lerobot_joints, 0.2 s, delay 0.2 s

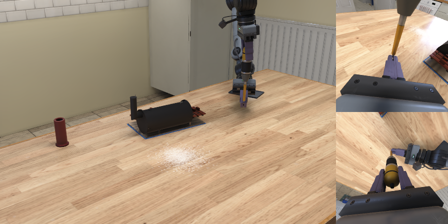R joints 78 9 -109 78 -61 -9 103, 484 0 272, 6 9 -99, -82 57 0, 35. L joints 21 13 -75 43 10 20 -145, 473 9 70, 59 -68 -43, -76 -65 -1, 2. Torso joints 666. Base. Camera 1435 -1183 647, -71 59 -38, 64 77 -1
{"right_j1.pos": 77.9, "right_j2.pos": 9.1, "right_j3.pos": -108.7, "right_j4.pos": 78.0, "right_j5.pos": -61.2, "right_j6.pos": -9.0, "right_j7.pos": 103.2, "right_grip.pos": 38, "left_j1.pos": 20.7, "left_j2.pos": 13.3, "left_j3.pos": -74.5, "left_j4.pos": 43.4, "left_j5.pos": 10.3, "left_j6.pos": 20.2, "left_j7.pos": -145.3, "left_grip.pos": 2, "t1.pos": 665.6, "forward.pos": 0.0, "left.pos": 0.0, "turn_left.pos": 0.0}

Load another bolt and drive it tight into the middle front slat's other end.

{"right_j1.pos": 77.8, "right_j2.pos": 9.4, "right_j3.pos": -108.6, "right_j4.pos": 78.4, "right_j5.pos": -61.0, "right_j6.pos": -9.3, "right_j7.pos": 103.3, "right_grip.pos": 0, "left_j1.pos": 20.7, "left_j2.pos": 13.3, "left_j3.pos": -74.5, "left_j4.pos": 43.4, "left_j5.pos": 10.4, "left_j6.pos": 20.3, "left_j7.pos": -145.4, "left_grip.pos": 0, "t1.pos": 665.7, "forward.pos": 0.0, "left.pos": 0.1, "turn_left.pos": 0.0}
